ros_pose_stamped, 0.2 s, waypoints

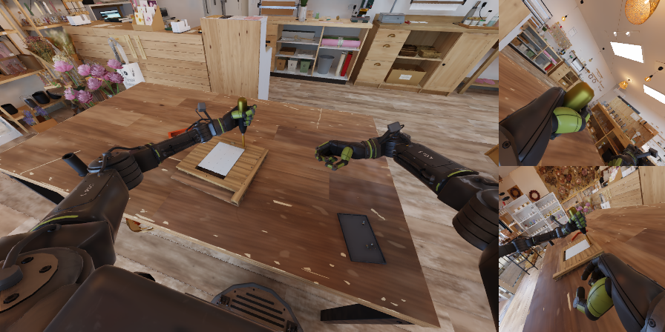R 536 -92 136, -71 57 -42, 62 78 0, 6, tips 17 32 106, 18 62 108, 7 44 74, -10 40 66, -21 39 60. L 659 157 207, 6 -100 7, -98 -7 -16, 0, tips 36 -65 102, 20 -35 72, 6 -34 72, -9 -29 68, -21 -28 67. Base. Head 17 47. Camera 100 24 538, 65 20 -73, 29 -96 0
right_pose: {position: {x: 0.5362, y: -0.0921, z: 0.1355}, orientation: {x: -0.279, y: -0.796, z: -0.179, w: 0.506}}
right_gripper: {position: 0.0059}
right_thumb: {thumb_x: 0.0171, thumb_y: 0.0319, thumb_z: 0.1065}
right_index: {index_x: 0.0178, index_y: 0.0620, index_z: 0.1079}
right_middle: {middle_x: 0.0065, middle_y: 0.0437, middle_z: 0.0737}
right_ring: {ring_x: -0.0099, ring_y: 0.0403, ring_z: 0.0659}
right_little: {little_x: -0.0209, little_y: 0.0386, little_z: 0.0600}
left_pose: {position: {x: 0.6592, y: 0.1570, z: 0.2075}, orientation: {x: 0.459, y: -0.506, z: 0.570, w: 0.457}}
left_gripper: {position: 0.0000}
left_thumb: {thumb_x: 0.0362, thumb_y: -0.0654, thumb_z: 0.1015}
left_index: {index_x: 0.0197, index_y: -0.0351, index_z: 0.0719}
left_middle: {middle_x: 0.0057, middle_y: -0.0336, middle_z: 0.0717}
left_ring: {ring_x: -0.0089, ring_y: -0.0287, ring_z: 0.0677}
left_little: {little_x: -0.0208, little_y: -0.0280, little_z: 0.0669}
base: {forward: 0.0000, left: 0.0000, turn_left: 0.000}
head: {pan: 0.294, tilt: 0.816}

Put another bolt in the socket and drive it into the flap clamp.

right_pose: {position: {x: 0.5364, y: -0.0921, z: 0.1356}, orientation: {x: -0.279, y: -0.797, z: -0.179, w: 0.506}}
right_gripper: {position: 0.0063}
right_thumb: {thumb_x: 0.0171, thumb_y: 0.0312, thumb_z: 0.1073}
right_index: {index_x: 0.0177, index_y: 0.0622, index_z: 0.1079}
right_middle: {middle_x: 0.0057, middle_y: 0.0440, middle_z: 0.0736}
right_little: {little_x: -0.0207, little_y: 0.0386, little_z: 0.0600}
left_pose: {position: {x: 0.6596, y: 0.1576, z: 0.2164}, orientation: {x: 0.457, y: -0.504, z: 0.574, w: 0.456}}
left_gripper: {position: 0.0005}
left_thumb: {thumb_x: 0.0335, thumb_y: -0.0704, thumb_z: 0.0995}
left_index: {index_x: 0.0226, index_y: -0.0431, index_z: 0.0549}
left_middle: {middle_x: 0.0047, middle_y: -0.0446, middle_z: 0.0547}
left_ring: {ring_x: -0.0107, ring_y: -0.0428, ring_z: 0.0538}
left_little: {little_x: -0.0217, little_y: -0.0390, little_z: 0.0479}
base: {forward: 0.0001, left: -0.0001, turn_left: 0.000}
head: {pan: 0.292, tilt: 0.816}
